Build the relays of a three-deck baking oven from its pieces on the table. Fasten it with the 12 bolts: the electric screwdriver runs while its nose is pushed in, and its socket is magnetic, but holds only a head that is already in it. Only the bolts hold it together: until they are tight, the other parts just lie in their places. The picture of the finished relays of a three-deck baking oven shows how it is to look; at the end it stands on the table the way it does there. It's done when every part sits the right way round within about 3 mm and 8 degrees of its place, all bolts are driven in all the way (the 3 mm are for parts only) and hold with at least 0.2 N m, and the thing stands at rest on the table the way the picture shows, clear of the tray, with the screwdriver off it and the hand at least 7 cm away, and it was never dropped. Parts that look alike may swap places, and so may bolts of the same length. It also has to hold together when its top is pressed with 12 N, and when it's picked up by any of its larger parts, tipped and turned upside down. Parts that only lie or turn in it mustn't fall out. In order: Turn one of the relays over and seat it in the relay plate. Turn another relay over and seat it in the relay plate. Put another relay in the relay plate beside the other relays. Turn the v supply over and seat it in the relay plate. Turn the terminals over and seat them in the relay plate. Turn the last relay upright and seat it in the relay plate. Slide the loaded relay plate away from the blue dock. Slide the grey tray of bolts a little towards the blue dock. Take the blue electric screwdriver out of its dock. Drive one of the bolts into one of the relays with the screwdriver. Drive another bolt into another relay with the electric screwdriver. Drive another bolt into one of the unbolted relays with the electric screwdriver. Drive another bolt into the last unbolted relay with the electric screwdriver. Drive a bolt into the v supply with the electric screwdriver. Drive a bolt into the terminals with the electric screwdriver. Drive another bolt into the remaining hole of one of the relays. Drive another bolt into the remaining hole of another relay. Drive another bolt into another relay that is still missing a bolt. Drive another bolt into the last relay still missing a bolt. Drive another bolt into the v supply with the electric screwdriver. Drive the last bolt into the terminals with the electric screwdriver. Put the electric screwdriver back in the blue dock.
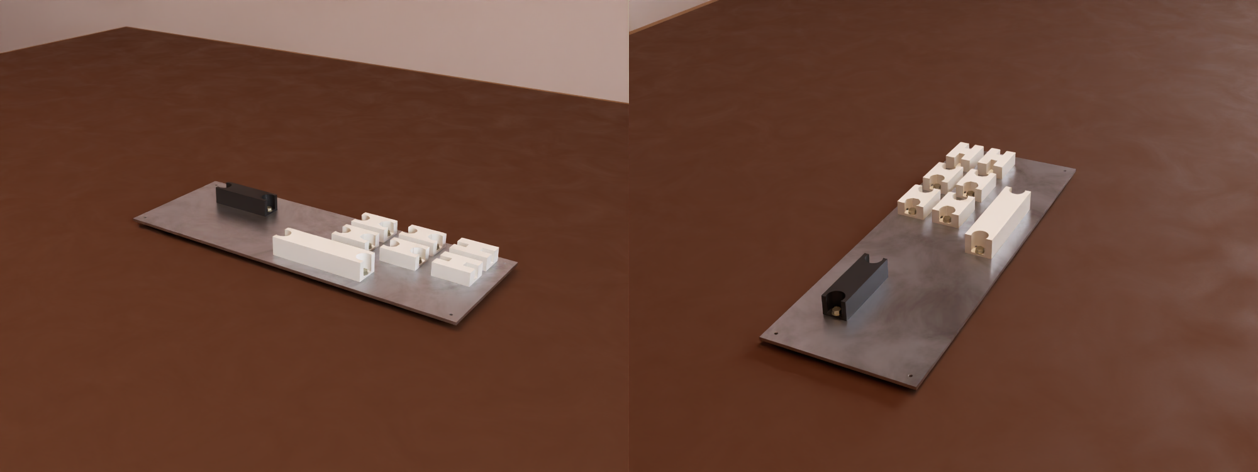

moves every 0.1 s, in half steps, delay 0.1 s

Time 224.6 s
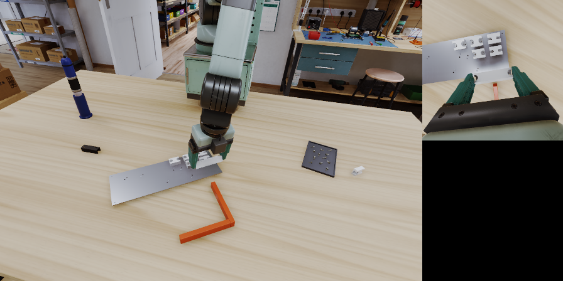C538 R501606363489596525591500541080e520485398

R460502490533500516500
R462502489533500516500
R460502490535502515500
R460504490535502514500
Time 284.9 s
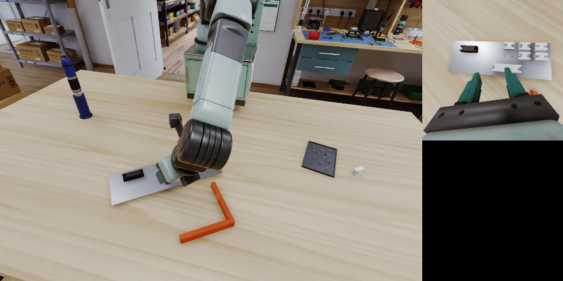C538 R481604348463580546578500563051e514513388

R605502466491474490497
R606502470491474490500
R605504474491474490497
R606504480491474490500
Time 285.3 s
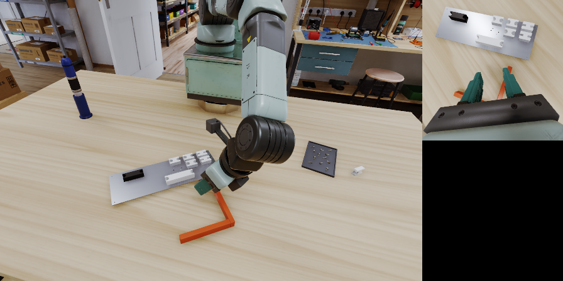C538 R504605340461586533564499577044e525511390

R607504484493472488497
R605502491493472488500
R609502496493472488500e553488521
R611502504494472487500
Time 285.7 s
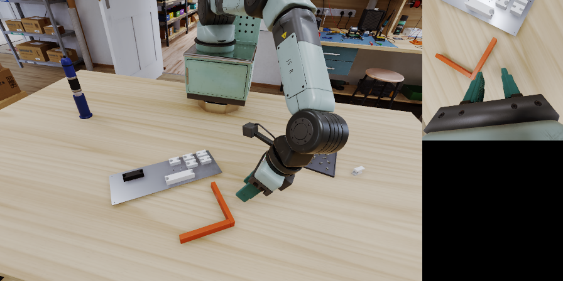C538 R527605337463591520547500589038e536509393

R606504511494472487496
R608502517494472485500
R610502522496470485500
R603502528498472486500
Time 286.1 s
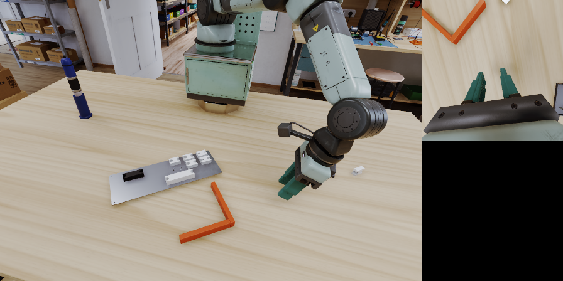C538 R552606339470595508526500597034e546505398

R602502535498472486500
R602502541498472486500
R595502547498472486500
R596500549500472485500
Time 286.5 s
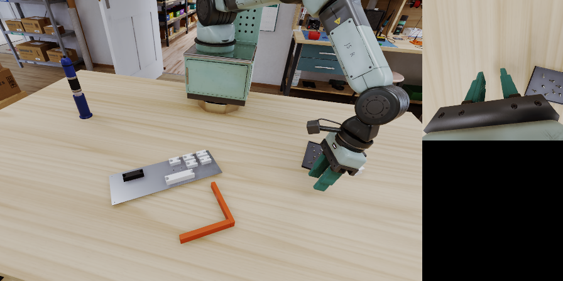C538 R574607347479598501505500600034e554502404

R596500549502472485500
R596502551502472485500
R598502550502472485500
R599502552503474487500
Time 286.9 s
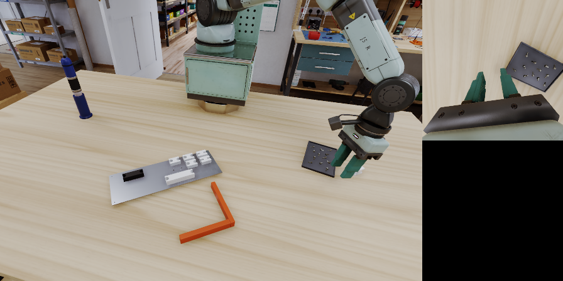C538 R595607358490599498483500599034e559499409

R592506548503476489500
R572516537504480491500
R546522525502486493500
R522514513
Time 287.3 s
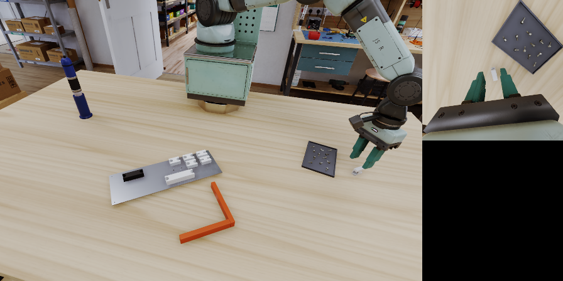C538 R613608367497600499467500594034e565503412

hold
hold
hold
R500500500
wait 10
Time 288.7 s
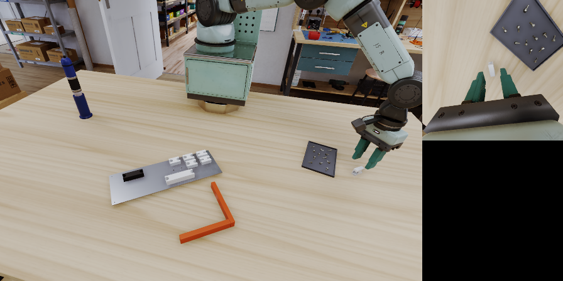C538 R617610370500600500463500593034e566504412

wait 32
R502516499
R504536499
R502540499
R500532500
R502522499
